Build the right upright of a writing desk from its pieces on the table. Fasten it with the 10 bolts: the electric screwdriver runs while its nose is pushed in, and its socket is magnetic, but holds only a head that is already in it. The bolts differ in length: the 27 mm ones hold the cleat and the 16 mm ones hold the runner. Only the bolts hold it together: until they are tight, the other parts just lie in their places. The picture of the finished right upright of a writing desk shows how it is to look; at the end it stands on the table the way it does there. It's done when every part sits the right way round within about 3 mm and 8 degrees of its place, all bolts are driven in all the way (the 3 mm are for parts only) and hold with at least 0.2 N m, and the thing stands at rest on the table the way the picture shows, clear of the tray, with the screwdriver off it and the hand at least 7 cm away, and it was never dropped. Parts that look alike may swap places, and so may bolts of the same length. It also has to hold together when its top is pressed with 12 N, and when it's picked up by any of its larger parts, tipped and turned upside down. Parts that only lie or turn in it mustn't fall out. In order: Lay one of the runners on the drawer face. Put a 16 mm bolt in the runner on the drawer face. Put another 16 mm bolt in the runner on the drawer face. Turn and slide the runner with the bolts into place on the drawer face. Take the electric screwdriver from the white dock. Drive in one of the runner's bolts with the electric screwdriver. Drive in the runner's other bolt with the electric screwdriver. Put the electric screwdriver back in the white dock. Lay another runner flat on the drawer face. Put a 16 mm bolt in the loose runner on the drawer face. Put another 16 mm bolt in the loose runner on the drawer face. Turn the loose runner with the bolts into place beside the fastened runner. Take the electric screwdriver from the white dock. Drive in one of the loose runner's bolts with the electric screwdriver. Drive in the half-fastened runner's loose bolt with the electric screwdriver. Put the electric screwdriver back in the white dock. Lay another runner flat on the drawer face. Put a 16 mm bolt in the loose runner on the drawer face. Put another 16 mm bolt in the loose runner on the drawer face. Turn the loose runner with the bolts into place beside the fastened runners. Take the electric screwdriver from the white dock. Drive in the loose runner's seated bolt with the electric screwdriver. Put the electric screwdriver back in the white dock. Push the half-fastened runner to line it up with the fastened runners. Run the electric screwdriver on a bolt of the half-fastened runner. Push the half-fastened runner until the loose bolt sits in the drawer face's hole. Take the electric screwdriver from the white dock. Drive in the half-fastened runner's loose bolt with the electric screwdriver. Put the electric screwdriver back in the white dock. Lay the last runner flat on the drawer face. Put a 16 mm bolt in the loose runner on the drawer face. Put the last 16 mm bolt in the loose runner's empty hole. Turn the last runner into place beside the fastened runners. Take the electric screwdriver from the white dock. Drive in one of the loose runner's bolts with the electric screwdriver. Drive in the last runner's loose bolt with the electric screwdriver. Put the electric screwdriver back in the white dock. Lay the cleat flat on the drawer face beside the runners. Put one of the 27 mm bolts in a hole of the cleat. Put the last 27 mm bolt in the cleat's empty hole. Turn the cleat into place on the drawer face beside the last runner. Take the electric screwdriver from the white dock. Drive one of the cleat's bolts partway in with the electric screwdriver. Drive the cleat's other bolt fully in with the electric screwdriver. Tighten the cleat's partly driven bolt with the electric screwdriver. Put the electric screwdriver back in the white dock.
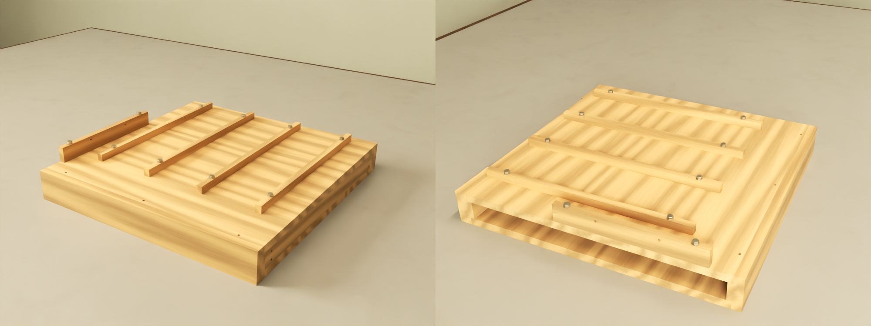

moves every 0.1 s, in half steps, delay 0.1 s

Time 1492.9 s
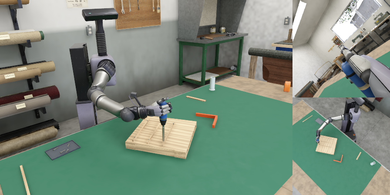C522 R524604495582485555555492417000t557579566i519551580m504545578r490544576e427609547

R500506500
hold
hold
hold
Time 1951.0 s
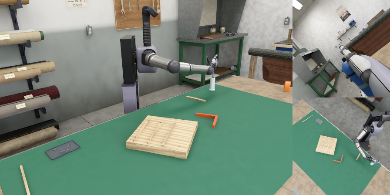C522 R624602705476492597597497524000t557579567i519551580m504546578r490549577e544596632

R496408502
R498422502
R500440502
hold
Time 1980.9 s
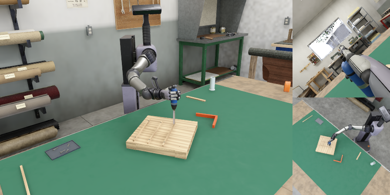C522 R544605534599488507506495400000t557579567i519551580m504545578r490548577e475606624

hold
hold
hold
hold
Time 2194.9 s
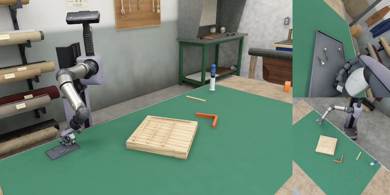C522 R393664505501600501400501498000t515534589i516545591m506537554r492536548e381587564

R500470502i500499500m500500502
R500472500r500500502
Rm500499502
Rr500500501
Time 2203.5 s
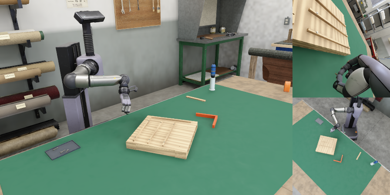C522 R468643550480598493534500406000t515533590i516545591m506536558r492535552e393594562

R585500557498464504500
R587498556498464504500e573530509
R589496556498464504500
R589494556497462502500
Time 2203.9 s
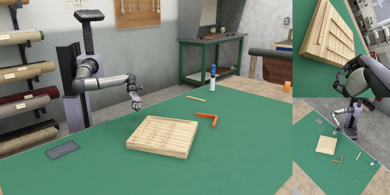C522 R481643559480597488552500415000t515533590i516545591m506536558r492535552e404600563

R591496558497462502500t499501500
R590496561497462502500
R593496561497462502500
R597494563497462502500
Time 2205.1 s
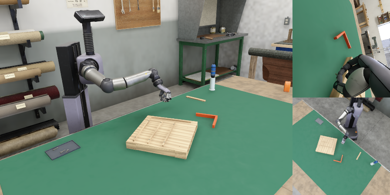C522 R527642586487595473591500459000t514534590i516545591m506536558r492535552e440608580

hold
hold
hold
hold
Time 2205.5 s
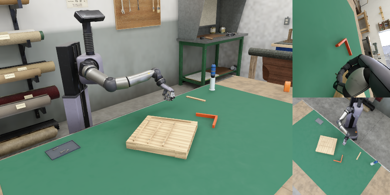C522 R531642589489595471593500464000t514534590i516545591m506536558r492535552e443607582

hold
B498497500
B493487500
B487474500
B481462500
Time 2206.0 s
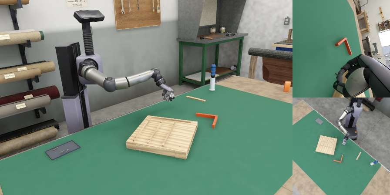C522 R529642586489595471593500464000t514534590i516545591m506536558r492535552e442607580

B476454500
B474449500
B474450500
B476455501
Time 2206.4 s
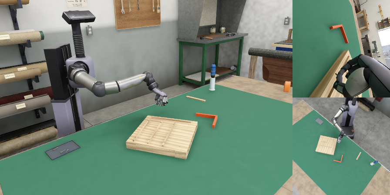C522 R516642566490595471593499464000t514534590i516545591m506536558r492535552e430607562

B481463501
B487474500
B494488500
hold
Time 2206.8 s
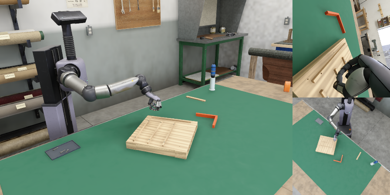C522 R507642552490595471593500464000t514534590i516545591m506536558r492535552e420607547

hold
hold
hold
hold
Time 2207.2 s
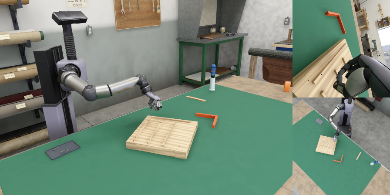C522 R508642553489595471594500465000t514534590i516545591m506536558r492535552e420607547

hold
hold
hold
hold
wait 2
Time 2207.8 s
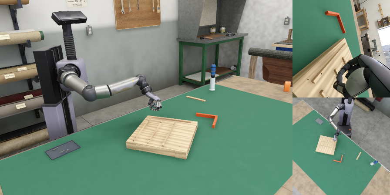C522 R508642553489595471593500465000t514534590i516545591m506536558r492535552e420607547

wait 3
R499500503
R496512505495500503500
R495524508489500505500
R495530508483500506500
R498532508479500509500
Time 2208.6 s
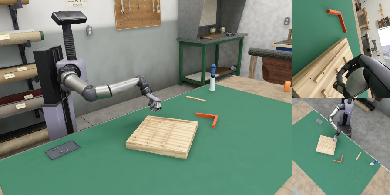C522 R508644553488594468593500464000t514534590i516545591m506536558r492535552e420608547

R500528507478500507500
R499522506481500508500
R499514503486500504500
hold
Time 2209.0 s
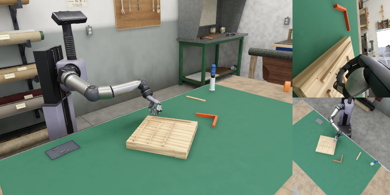C522 R507649554484589458593500465000t514534590i516545591m506536558r492535552e423609550

R499500503
hold
hold
hold
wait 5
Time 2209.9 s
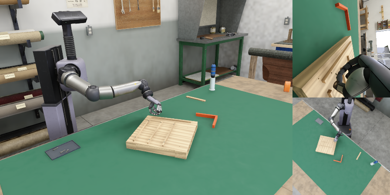C522 R508649554484588456593500465000t514534590i516545591m506536558r492535552e423609550

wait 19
R499498503494500502500e505490504
R499500503486500507500
R499500506476500511500e522476519
R499500506470500512500
R499498506467500515500e529470526
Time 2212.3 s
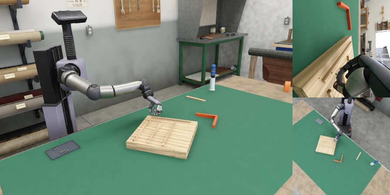C522 R507650554481585451594500465000t514534590i516545591m506536558r492535552e425607552

R500498507467498515500
R501498504465500516500e530470535
R501496504465500516500
R502498506464500514500e529474541
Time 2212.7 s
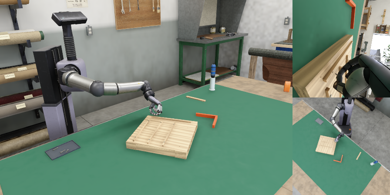C522 R507650554475573437594502465000t514534590i516545591m506536558r492535552e429604556

R500498507465498513500
R500500507465498513500e527480545
R501498504467500515500
R501500504465500516500e525486553
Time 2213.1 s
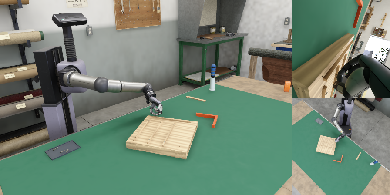C522 R508649554470558424594502465000t514534590i516545591m506536558r492535552e434600563

R501502504464500514500
R502502506465498513500e522494552
R500502507469500511500
R499500506477500508500e515498541
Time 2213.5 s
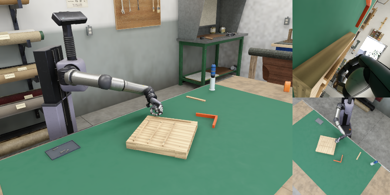C522 R508649554466540415594503465000t514534590i516545591m506536558r492535552e438599571

R498498504484500505500
hold
hold
hold
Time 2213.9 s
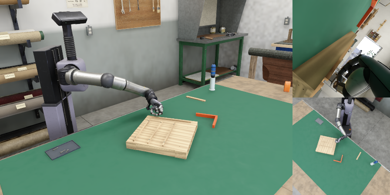C522 R508649555465529411593503465000t514534590i516545591m506536558r492535552e440599576

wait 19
R499498503499500498500
R499500503492502498500
R501500504488502496500
R501500504488502496500
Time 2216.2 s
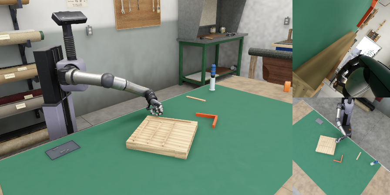C522 R508649555465528411593502464000t514534590i516545591m506536558r492535552e440599576

hold
hold
hold
hold
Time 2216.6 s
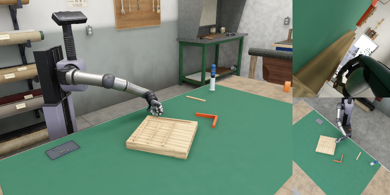C522 R508649555465524410593499464000t514534590i516545591m506536558r492535552e440601579

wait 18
R498504501
R498508501
R498508501
hold
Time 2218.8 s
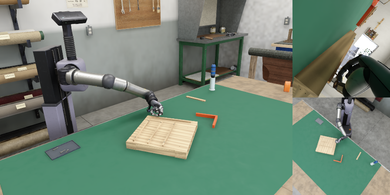C522 R508650555465524410593499464000t514534590i516545591m506536558r492535552e440601579

hold
hold
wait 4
R499496503
R499492503
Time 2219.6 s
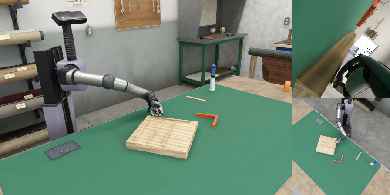C522 R508651555465524410593499464000t515534590i516544591m506536558r492535552e440602579

R499488503
R498490501
hold
hold
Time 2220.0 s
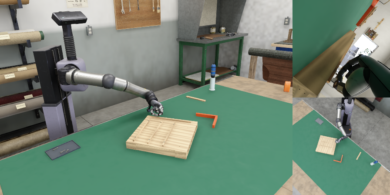C522 R508650555465524410593499464000t515534590i516544591m506536558r492535552e440601579

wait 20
R498500501
R498504501
R498508501
hold
R498504504
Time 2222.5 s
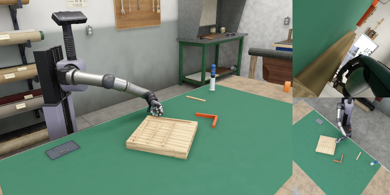C522 R508650555465524410593499464000t515534590i516544591m506536558r492535552e440602579

hold
hold
R498498501
hold
hold
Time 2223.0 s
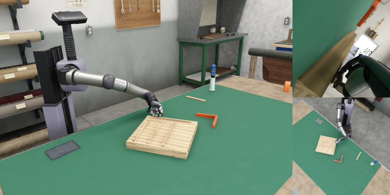C522 R508651555465524410593499464000t515534590i516544591m506536558r492535552e440602580

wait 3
Rt500501500
hold
Ri500499500
Rt500499500i500501500
Rt500498500i500502500
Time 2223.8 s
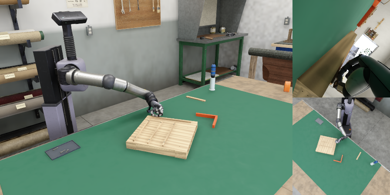C522 R508651555465524410593499464000t515534590i516544591m506536558r492535552e440602580

Rt500496500i500503500
Rt500495500i499505500m500500501r500500501
hold
Ri499503500m500500502r500499502
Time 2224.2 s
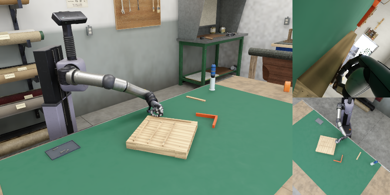C522 R508651555465524410593499464000t515531590i516547591m506536558r492535552e440602580

Ri500502500m500500503r500499502
Rr500499502
hold
Rr500500501
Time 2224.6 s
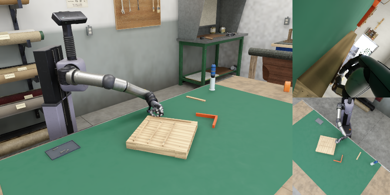C522 R508651555465524410593499464002t514528590i515551591m506536562r492534555e440602580

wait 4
R499496503502500499500
R503488512509500496500
R504478517519500492500e501466494
R503474512533500488500
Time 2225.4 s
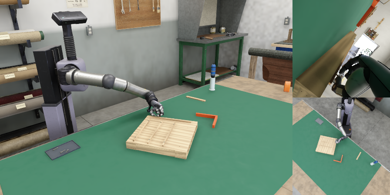C522 R508651556465527410593499464002t514528590i515551591m506536562r492534555e440602579

R499472503544500483500
R495474496553500482500
R495474492555500481500
R493476490552500481500
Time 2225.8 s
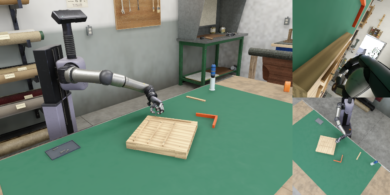C522 R509648556468549419593500464002t514528590i515551591m506536562r492534555e439594573

R495478492546500482500
R495484496533500488500
hold
R498494501
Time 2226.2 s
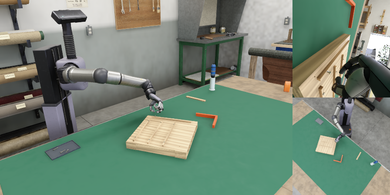C522 R508646555473569433593500464002t514528590i515551591m506536562r492534555e434588563

hold
hold
hold
R498498501
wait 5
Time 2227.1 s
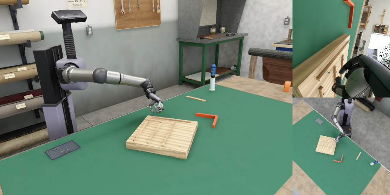C522 R508645555474571434593501464002t514528590i515551591m506536562r492534555e433587562

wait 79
E498500
E484499
E457497
E423494
E393492
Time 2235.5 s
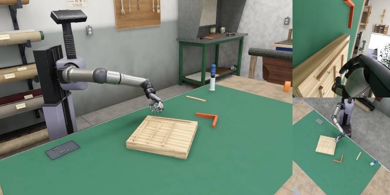C522 R508645555474571434593501464002t514528590i515551591m506536562r492534555e433587562

E375491
E373491
E387491
E415493
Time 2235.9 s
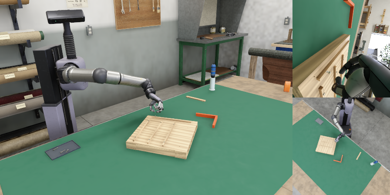C522 R508645555474571434593501464002t514528590i515551591m506536562r492534555e433587562

E450496
hold
hold
hold
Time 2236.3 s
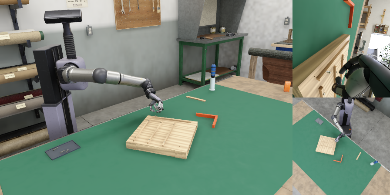C522 R508645555474571434593501464002t514528590i515551591m506536562r492534555e433587562

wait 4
R498498502
R480496487502500498500
R458496466508500497500
R432494440513500494500
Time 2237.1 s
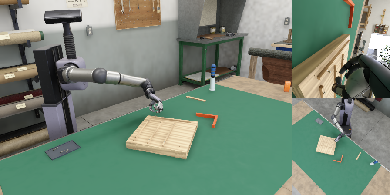C522 R507645554474571435593501464002t514528590i515551591m506536562r492534555e433587561

R412494421517500492500
R402492409519500491500e387490387
R396494405521500493500
R394490404521500493500
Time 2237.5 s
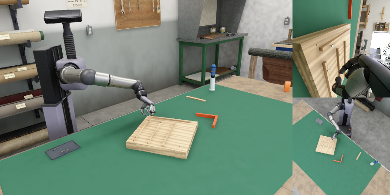C522 R494645542477578441593500464002t514528590i515551591m506536562r492534555e421584546

R392488404523500493500
R392490406523500491500
R390494408521500491500
R389496410521500491500
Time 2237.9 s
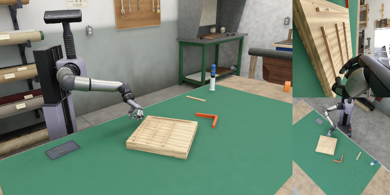C522 R478644527481585451593500464002t514528590i515551591m506536562r492534555e398585532

R391494410521502493500
R394494408521502493500
R396494407521500493500
R394496404521500491500
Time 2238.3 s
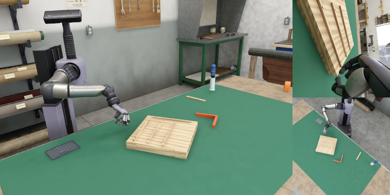C522 R461643512485591462593500464002t514528590i515551591m506536562r492534555e374593527

R393496402521500491500e388552523
R393496402521500491500
R391498402521500493500
R390496404519500493500
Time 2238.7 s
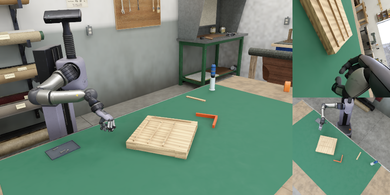C522 R445643497489596473593500464002t514528590i515551591m506536562r492534555e355602529

R392494404519502493500
R394492406521502493500
R394492406521500491500
R394494404521500491500
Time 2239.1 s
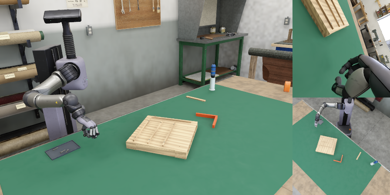C522 R428642482493599485593501464002t514528590i515551591m506536562r492534555e346607533

R397496403519500491500
R404498410519500493500
R414498421517500494500
R439498447511500495500
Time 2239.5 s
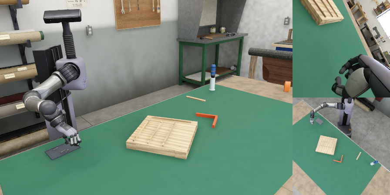C522 R412642467498600496593500464002t514528590i515551591m506536562r492534555e345608534

R466496471
hold
R496498497500500500500
hold
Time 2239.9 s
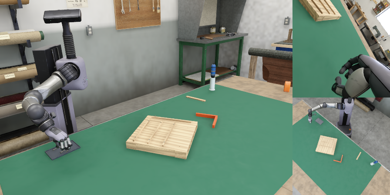C522 R406642462500600500593500464002t514528590i515551591m506536562r492534555e347606533

hold
hold
B499503500
B494513500
B488527500
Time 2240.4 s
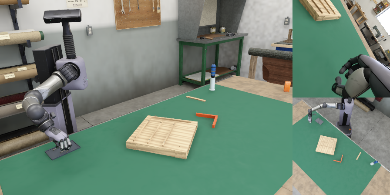C522 R406642462500600500593500464002t514528590i515551591m506536562r492534555e347606533

B482540500
B479546500
B479546500
B482539500
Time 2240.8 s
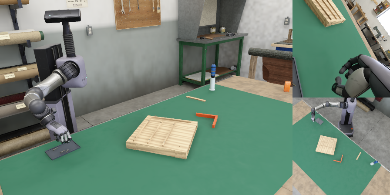C522 R400641479500600500593500464002t514528590i515551591m506536562r492534555e342606549

B488527500
B495513500
hold
hold
